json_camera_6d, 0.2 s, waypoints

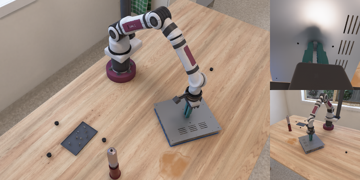R 246 115 1113, -1 64 77, 29 74 -61, 8. Camera 986, 1 -63 -77
{"arm": {"position": [0.246, 0.115, 1.113], "rotation": [0.956, -0.220, 0.192, 0.292, 0.739, -0.607], "gripper": 0.008}}

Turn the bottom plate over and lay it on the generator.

{"arm": {"position": [0.246, 0.118, 1.117], "rotation": [0.956, -0.222, 0.190, 0.292, 0.744, -0.601], "gripper": 0.000}}
